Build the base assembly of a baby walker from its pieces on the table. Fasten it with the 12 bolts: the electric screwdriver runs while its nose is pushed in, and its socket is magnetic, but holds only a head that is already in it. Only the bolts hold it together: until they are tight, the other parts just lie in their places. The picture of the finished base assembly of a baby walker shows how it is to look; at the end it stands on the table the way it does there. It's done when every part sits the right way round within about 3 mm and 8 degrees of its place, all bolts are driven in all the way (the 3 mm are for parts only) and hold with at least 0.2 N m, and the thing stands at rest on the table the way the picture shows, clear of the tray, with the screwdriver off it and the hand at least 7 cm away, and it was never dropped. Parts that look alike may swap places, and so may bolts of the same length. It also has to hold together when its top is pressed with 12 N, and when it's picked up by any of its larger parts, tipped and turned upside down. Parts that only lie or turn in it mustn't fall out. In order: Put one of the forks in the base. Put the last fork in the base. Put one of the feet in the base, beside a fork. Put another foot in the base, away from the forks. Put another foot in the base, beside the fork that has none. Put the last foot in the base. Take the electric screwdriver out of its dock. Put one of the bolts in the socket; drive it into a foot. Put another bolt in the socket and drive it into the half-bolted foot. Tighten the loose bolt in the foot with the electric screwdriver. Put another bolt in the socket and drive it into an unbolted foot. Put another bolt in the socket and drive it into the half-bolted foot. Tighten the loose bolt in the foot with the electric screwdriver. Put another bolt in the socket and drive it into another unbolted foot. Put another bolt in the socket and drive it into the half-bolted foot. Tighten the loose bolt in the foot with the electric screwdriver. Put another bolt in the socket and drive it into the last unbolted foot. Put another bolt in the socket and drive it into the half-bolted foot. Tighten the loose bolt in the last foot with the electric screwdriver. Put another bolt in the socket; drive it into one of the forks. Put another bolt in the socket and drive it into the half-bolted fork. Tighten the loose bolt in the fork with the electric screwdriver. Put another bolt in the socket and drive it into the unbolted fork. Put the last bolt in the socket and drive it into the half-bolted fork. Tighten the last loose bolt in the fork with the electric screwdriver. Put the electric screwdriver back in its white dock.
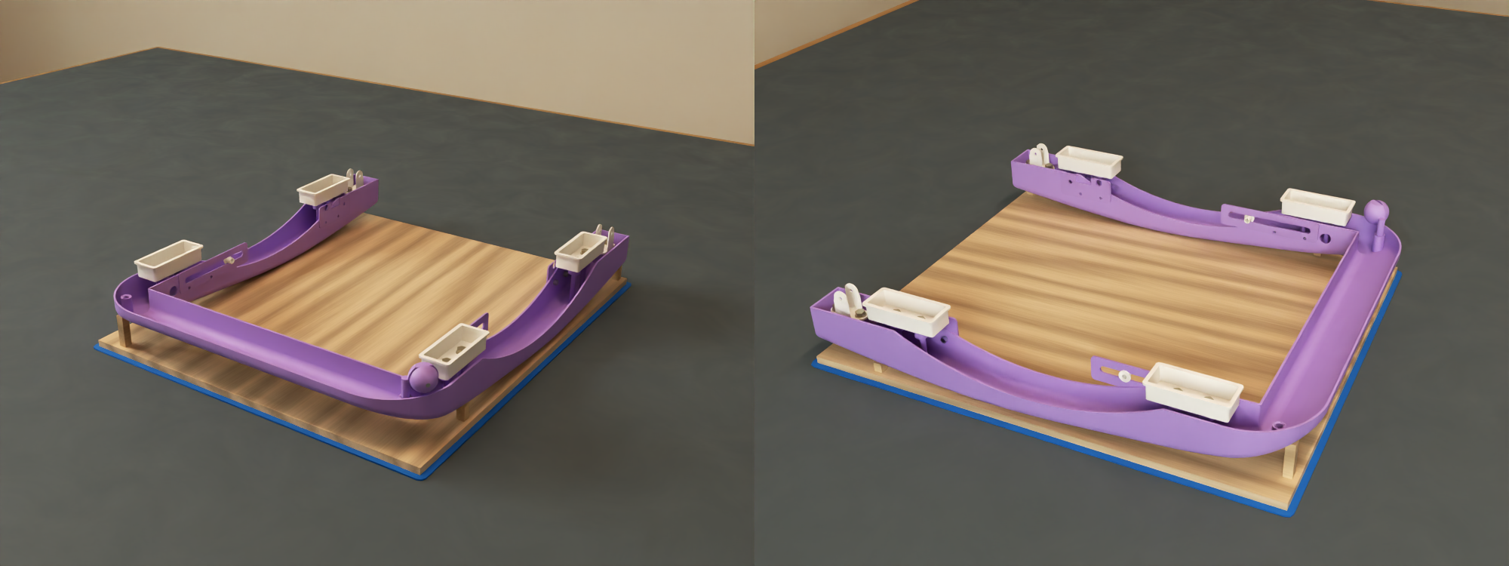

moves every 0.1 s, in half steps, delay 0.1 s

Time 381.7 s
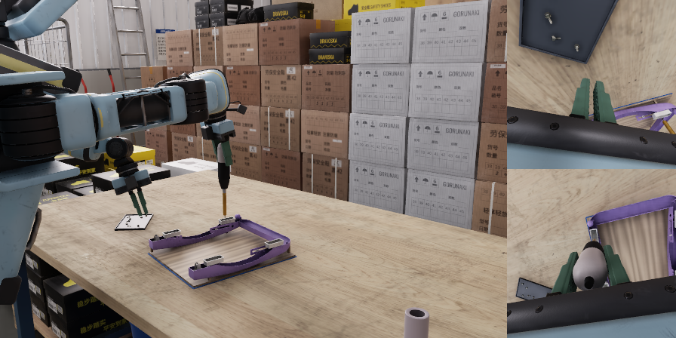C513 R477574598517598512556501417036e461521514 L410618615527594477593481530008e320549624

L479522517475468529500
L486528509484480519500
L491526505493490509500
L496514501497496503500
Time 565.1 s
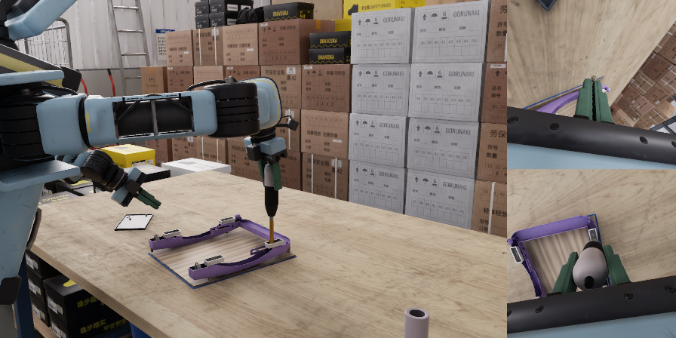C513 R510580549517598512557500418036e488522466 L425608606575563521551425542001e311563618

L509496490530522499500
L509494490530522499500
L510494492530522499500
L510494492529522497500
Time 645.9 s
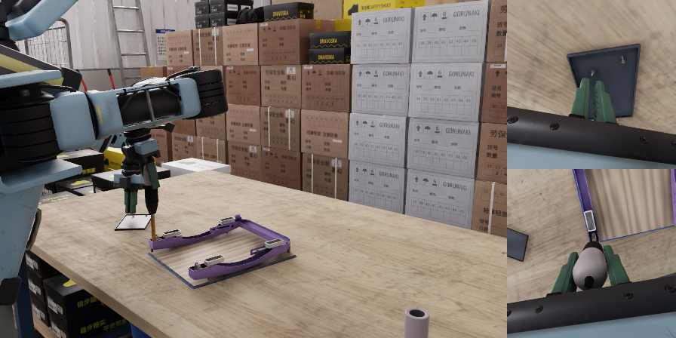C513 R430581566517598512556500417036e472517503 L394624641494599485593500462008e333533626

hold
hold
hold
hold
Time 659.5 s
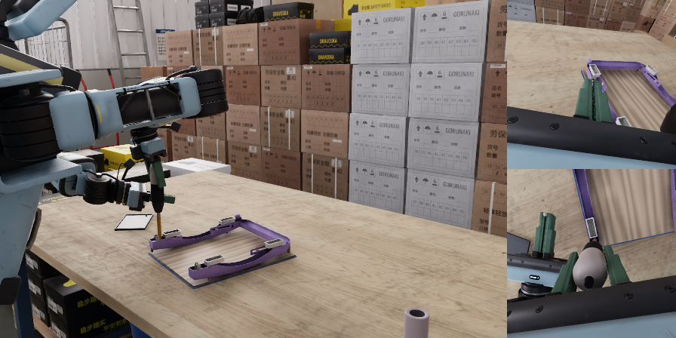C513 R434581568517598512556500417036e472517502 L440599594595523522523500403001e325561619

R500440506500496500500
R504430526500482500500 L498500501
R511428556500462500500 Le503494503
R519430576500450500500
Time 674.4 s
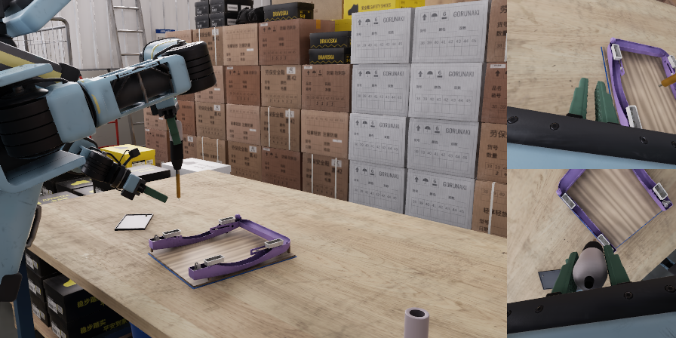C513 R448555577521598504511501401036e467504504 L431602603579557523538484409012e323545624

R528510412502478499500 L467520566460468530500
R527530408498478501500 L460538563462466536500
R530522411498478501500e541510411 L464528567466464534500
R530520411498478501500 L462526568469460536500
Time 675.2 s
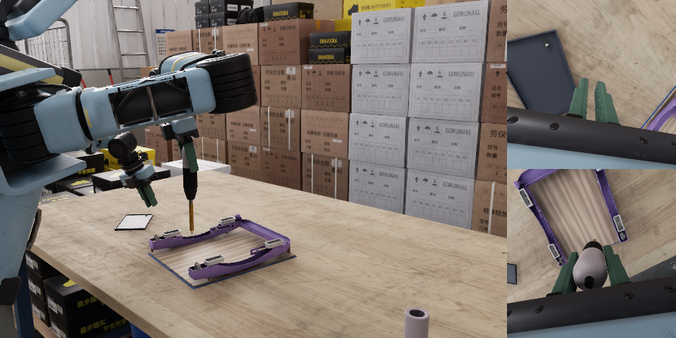C513 R462566535518598510545501411036e488512458 L413615633526596510590480462012e328535627

R524518429498482501500e501518412 L461526556481462533500
R519512448500486500500 L476516548484468525500
R510536464 L477544524488478520500
R504526483500496500500 L490534512495490510500
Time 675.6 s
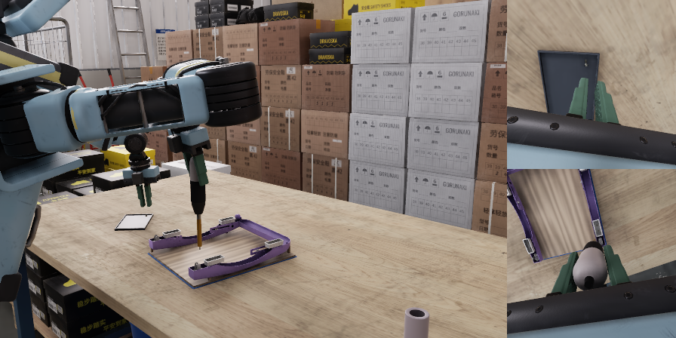C513 R467571521517598512556500417036e488516443 L406622643503600500599497489012e336537624

R500508496 L498514507
R499500498 L498504501
hold
hold
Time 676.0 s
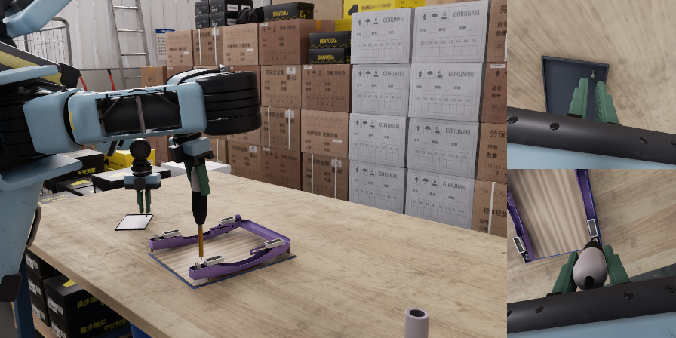C513 R467574520517598512557501418036e488517442 L405625644500600499600500491012e338538624

hold
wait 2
L500498500500498500500
hold
L500500500
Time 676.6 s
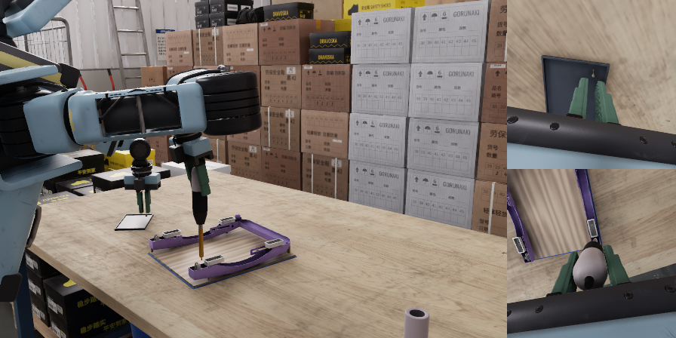C513 R467574520517598512557501418036e488517442 L405624644500600499600500492012e338538624

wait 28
L501500502
R499506498 L501504508
R497514497 L502510512
R497518497 L502514510
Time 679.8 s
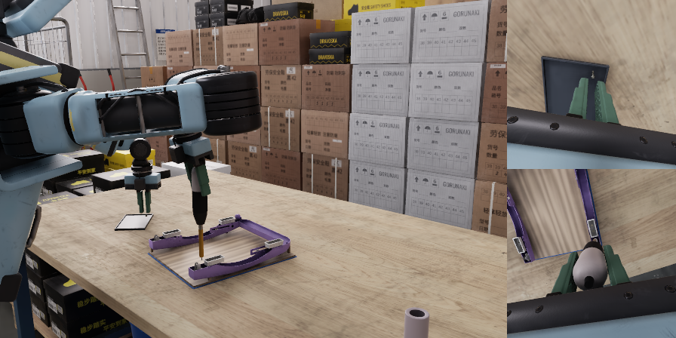C513 R467575520517598512557501418036e488518442 L405625646500600499600500492012e339539623

R500514500 L503514507
R500512500 L500514504
R498510501 L498512501
R498506501
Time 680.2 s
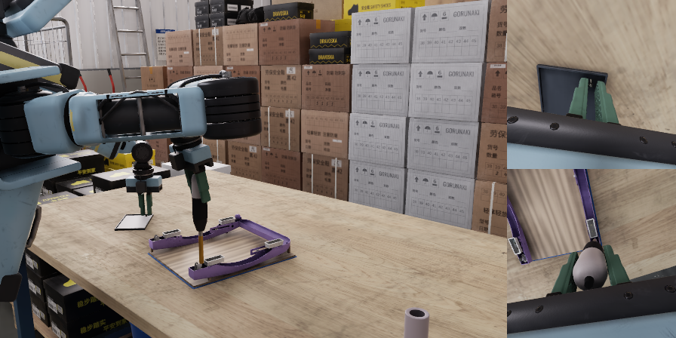C513 R467579520517598512557501418036e488519442 L405628647500600499600500492012e340541623

R500502500 L500504500
R500500500
hold
L500500500500500500495
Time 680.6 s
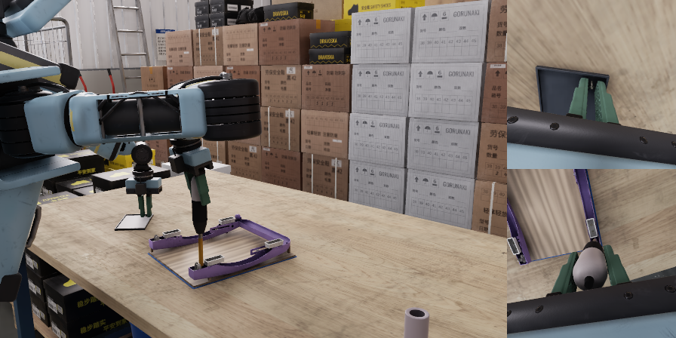C513 R467579520517598512557501418036e488520442 L405629647500600499600500492012e340541623

hold
hold
hold
L502502499500500500497
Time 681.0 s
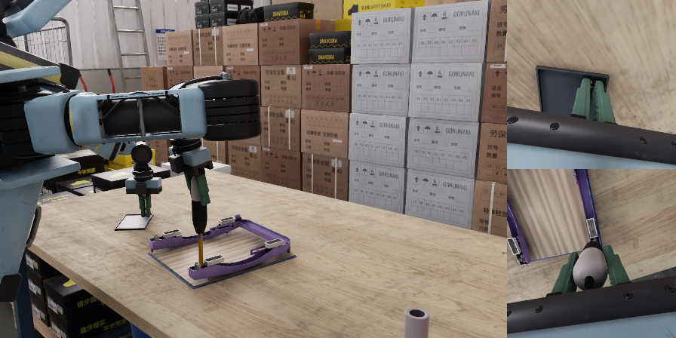C513 R467579520517598512557501418036e488520442 L405629647500600499600500492006e340541623

hold
L500502500
L500502500500500500507
hold
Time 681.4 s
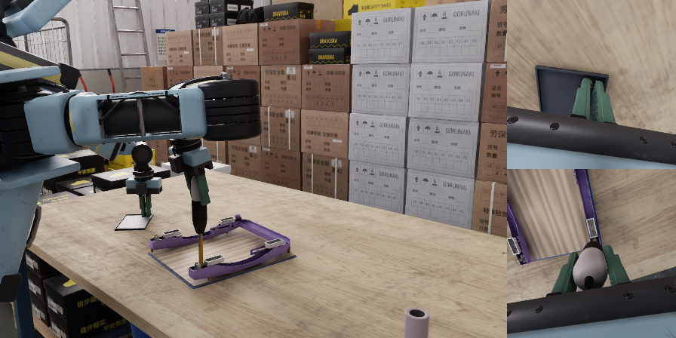C513 R467579520517598512557501418036e488520442 L405629647500600499600500492006e340541623

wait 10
R499500498
R499500496
R500500496
hold
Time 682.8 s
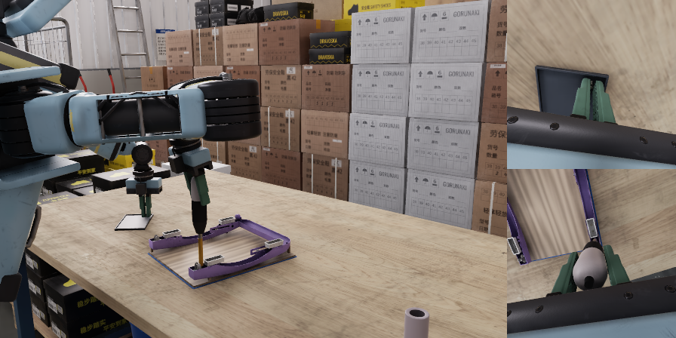C513 R467580519517598513557501418036e488520442 L405629647500600499600500492006e340541623

hold
R503496503
R501498504
R495498504
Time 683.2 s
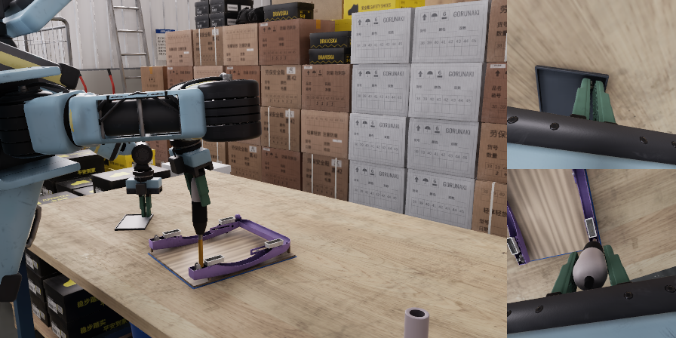C513 R467580519517598512557501418036e488520442 L405629647500600499600500492006e340541623

hold
R500498500
hold
hold
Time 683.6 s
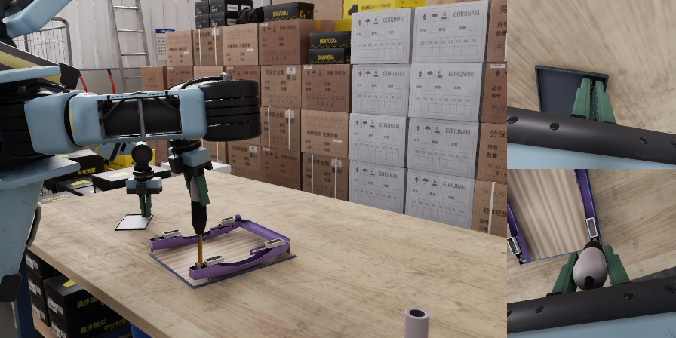C513 R467580520517598512557501418036e488520442 L405629647500600499600500492006e340541623

hold
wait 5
R500500500
R500502500
R498502501
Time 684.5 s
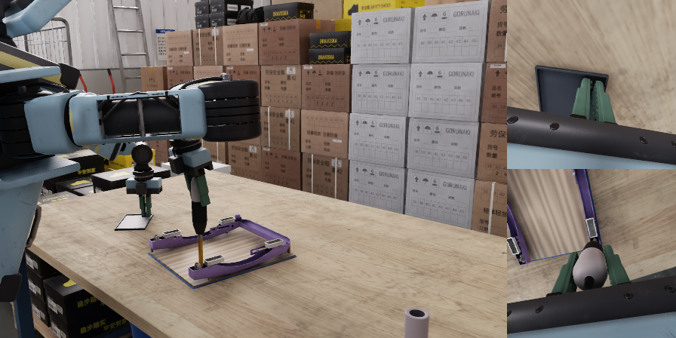C513 R467580519517598512557501418036e488520442 L405629647500600499600500492006e340541623

R500500500
R501500497
hold
R501498502
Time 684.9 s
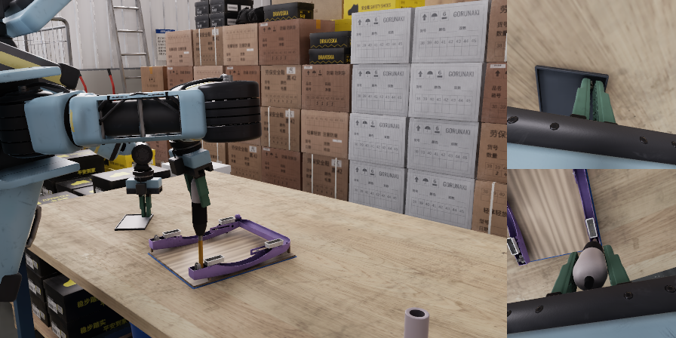C513 R467580519517598513557501418036e488520442 L405629647500600499600500492006e340541623

hold
R498498501
R497498497
R499498498
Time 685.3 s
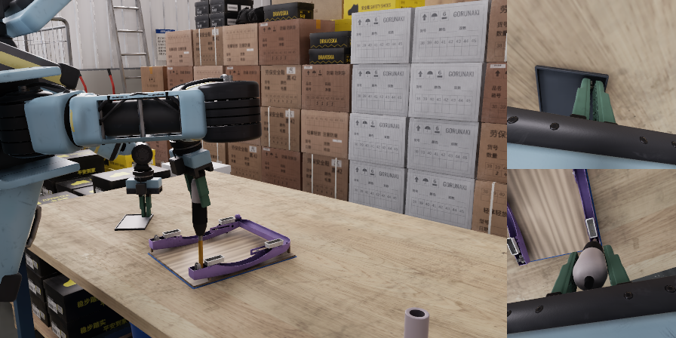C513 R467580519517598512557501418036e488520442 L405629647500600499600500492006e340541623

R500500500
hold
hold
R500500500
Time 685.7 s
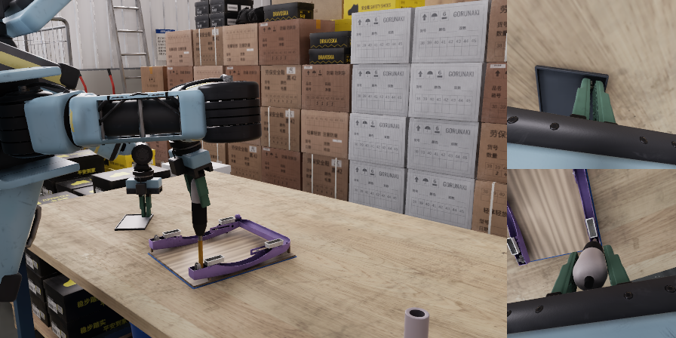C513 R467580519517598513557501418036e488520442 L405629647500600499600500492006e340541623

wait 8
L499502496
R500502500 L496500489
R500504500 L494500483
R500506500 L495500482
R500508500 L497500486
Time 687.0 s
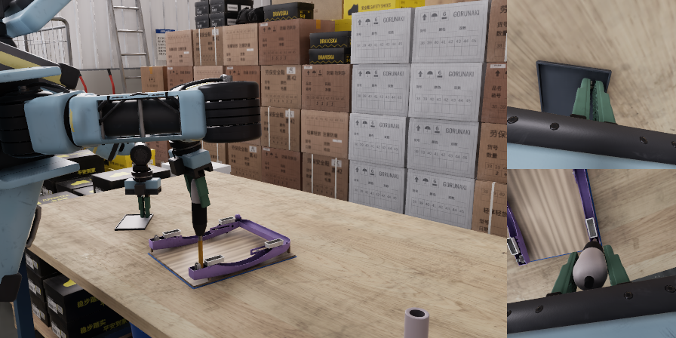C513 R467581519517598513557501418036e488521442 L404629644500600499600500492006e338540623

R500510500 L499500492
hold
hold
R502506499 L500500500500500500514
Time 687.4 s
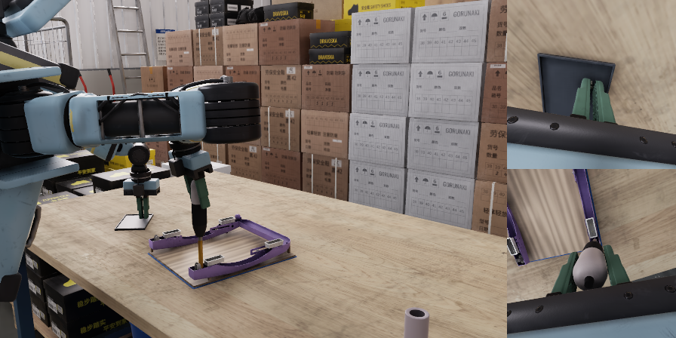C513 R467581519517598513557501418036e488521442 L404629643500600499600500492006e338540623

R503506501 L500500500500500500506
hold
hold
hold
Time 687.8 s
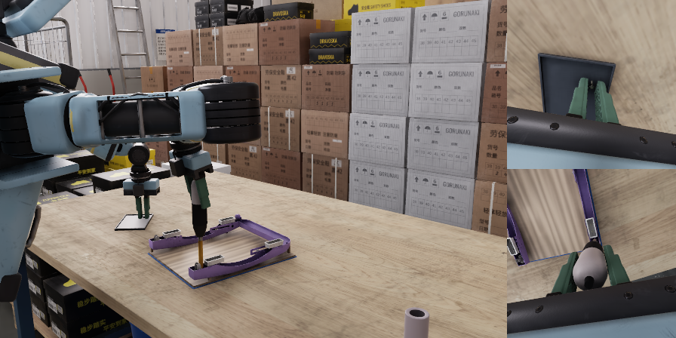C513 R467581520517598512557501418036e488521442 L404629643500600499600500492012e337540623

hold
L502494499
L502486499
R500506500 L500480500
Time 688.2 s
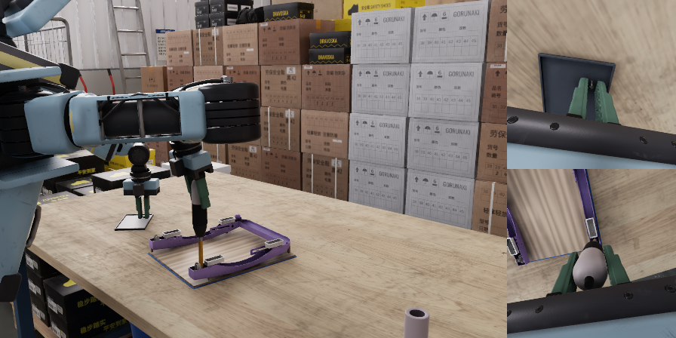C513 R467581520517598512557501418036e488521442 L404628643500600499600500492012e337540624

L500480500
R500504500 L500484500
R500498500
R500496500
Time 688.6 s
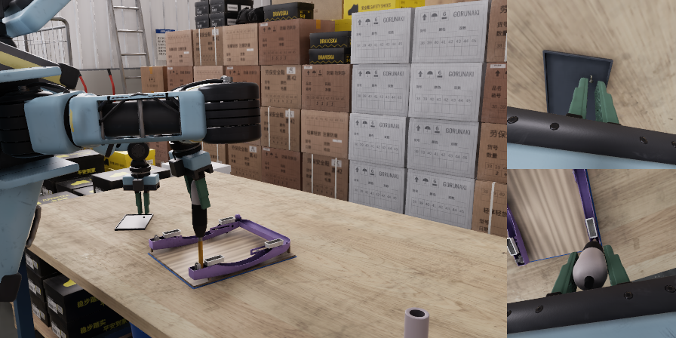C513 R467581520517598512557501418036e488521442 L404624643500600499600500492012e336538624

hold
hold
hold
hold
hold
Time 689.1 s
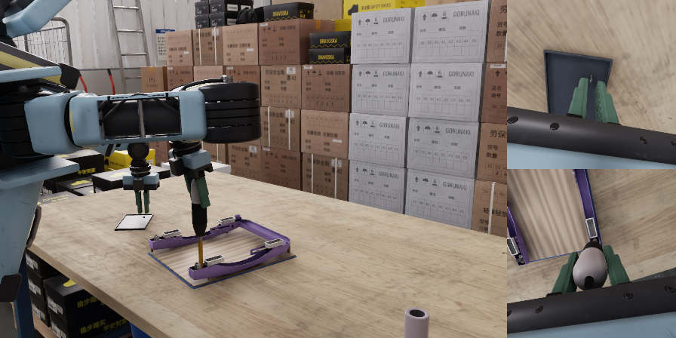C513 R467581520517598512557501418036e488521442 L404624643500600499600500492012e336538624

hold
hold
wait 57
R500498500 L500500500500498500497
R500492500 L501500502502486499500
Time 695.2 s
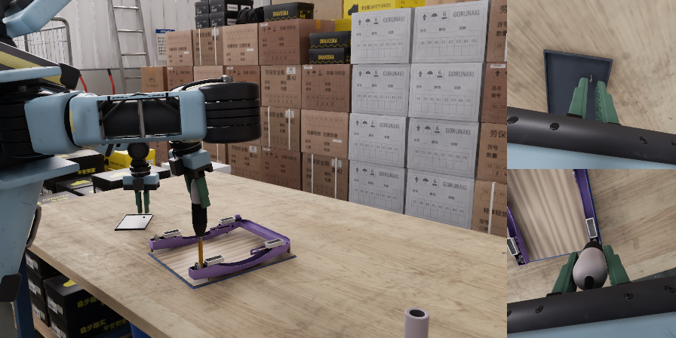C513 R467581520517598512557501418036e488521442 L404624643500600499600500492012e336538624

R501480502 L501500502502472499500e503494501
R498458507 L500500500502456499500
R494442517500496500500e498466518 L500500500502444499500
R485444551499488498500 L499502503502440499500
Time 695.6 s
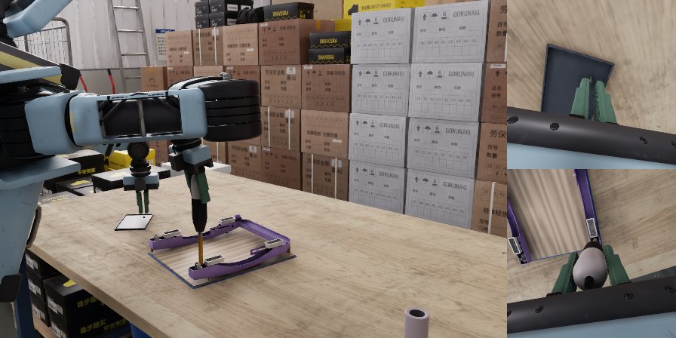C513 R467575520517598512557501418036e488517444 L404624643500600501598499517008e336537624

R474458583499480498500 L498502505504440499500
R468468600500478500500 L497504503504440499500
R468466602500476500500e490478598 L500498504502440499500
R467468598502476499500 L501496502502440499500e503494501
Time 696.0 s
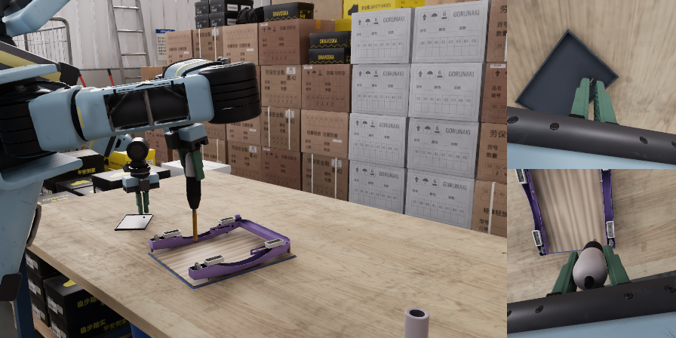C513 R461566538515598514568500427036e487512464 L404625643501600503581498559008e336538624

R467468598502476499500 L500498500504440499500
R465466599502476499500 L501498502503440497500
R466468601500478500500e465484588 L499502503503440497500
R466468601500478500500 L499500503503440497500
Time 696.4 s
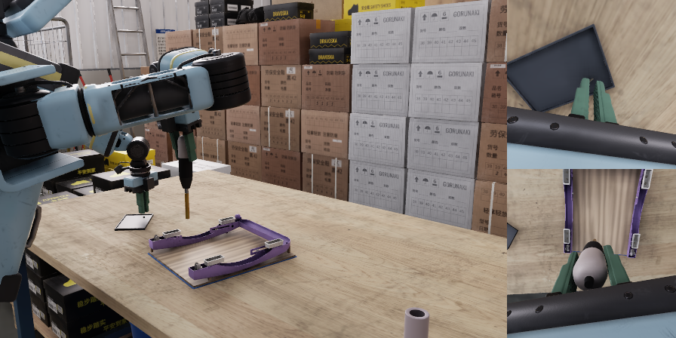C513 R453560560512598517580500440036e481509485 L404624644500600505546496588008e336537624

R466468601502476499500 L498500501503442497500
R466470601502476499500 L498502501503442497500
R467468598502476499500e443486580 L499498503503440497500e501496502
R472472588502478499500 L499498503503440497500
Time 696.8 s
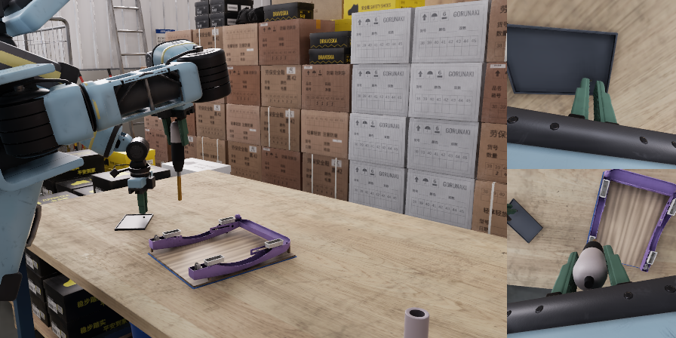C513 R445553582509598518589500455036e469506503 L404624644500600507504493600008e336537624

R477482573502482499500 L498500501502440495500
R484498549502488499500 L500498500502440495500
R493516526500494500500 L500500500502440495500e502496499
R499516509 L501500502504440494500
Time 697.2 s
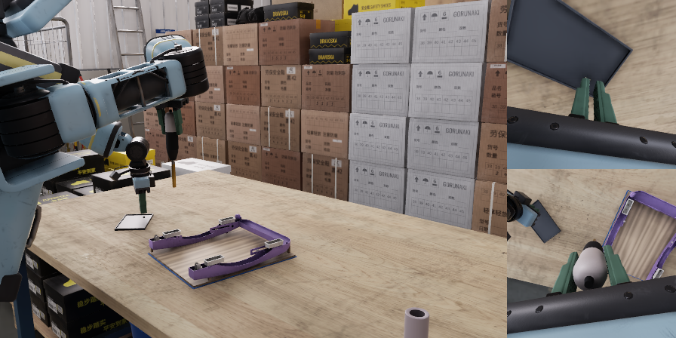C513 R440551595507598520594500466036e460507512 L404624645499600509459492591008e336537624

L501498502504440494500
L500500500502440495500
R500498500 L499500503504440494500
L499500503504442494500
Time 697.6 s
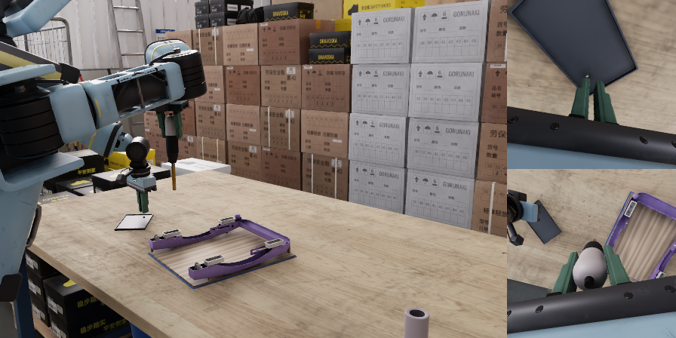C513 R440553596507598520594500467036e460508512 L404624645499599511423492563008e336538624

L498500501503442492500e500498500
L499500503503440492500
L501498502503440492500
L500500500503442492500
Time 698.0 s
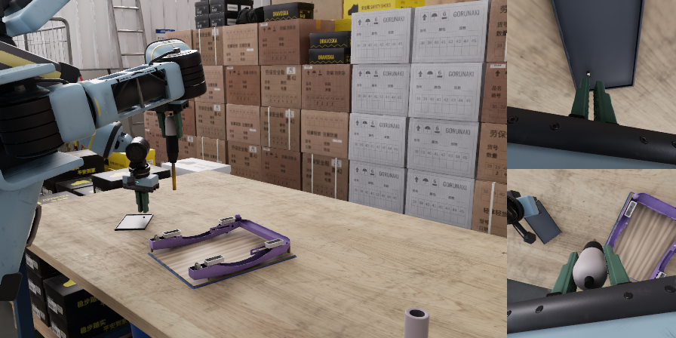C513 R440553596507598520594500467036e460508512 L404624646498599513403495523008e336538624

L500500500504446494500
L498500501502458495500e503498501
L500500500502470495500
L498498501501484497500
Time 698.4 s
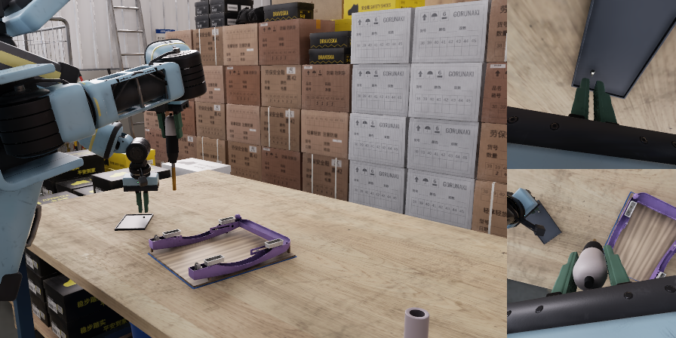C513 R440553596507598520594500467036e460508512 L404624646498599515401500487008e336538624

L500498500500494500500
L500500500
hold
hold
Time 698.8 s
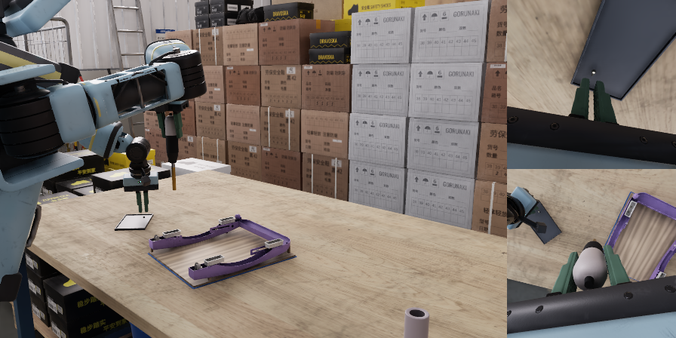C513 R440553596507598520594500467036e460508512 L404624646497599515402500483008e336538624

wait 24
L500504500
L501514502
L501520502
L500520500
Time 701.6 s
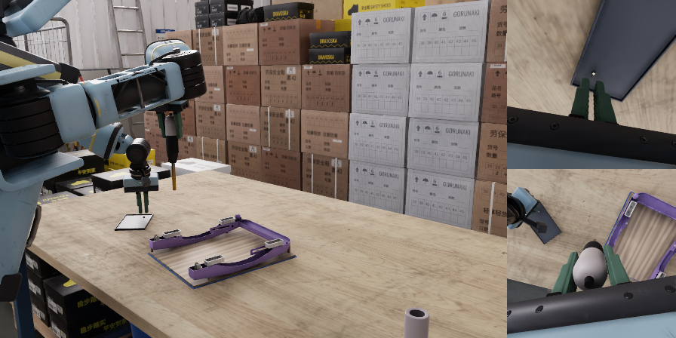C513 R440553596507598520594500467036e460508512 L404626646497599515402500483008e337540624

L498514501
L498508501
L500504500
hold
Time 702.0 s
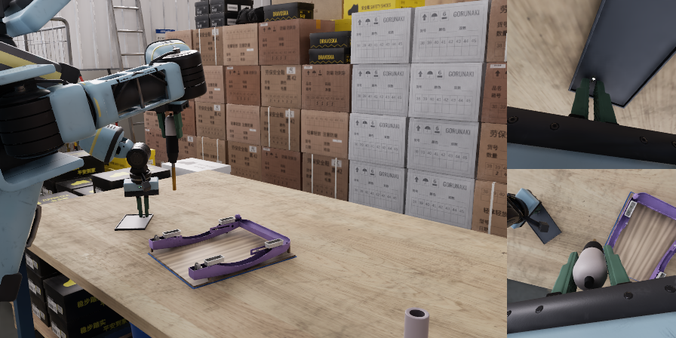C513 R440553596507598520594500467036e460508512 L404629646497599515402500483008e337541623

L499502498500500500492
hold
hold
hold
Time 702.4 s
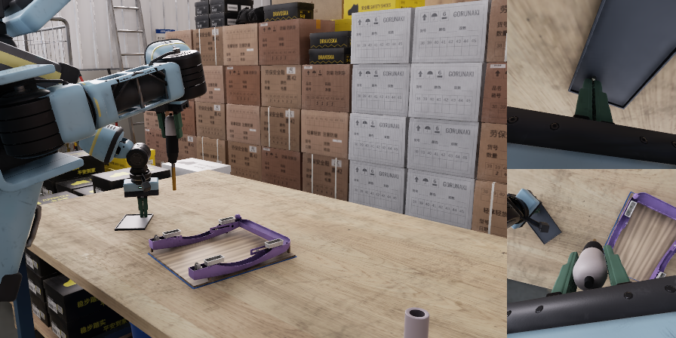C513 R440553596507598520594500467036e460508512 L404629646497599515402500483001e337541623

hold
hold
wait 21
L500492500502506499500
L503472501502514499500
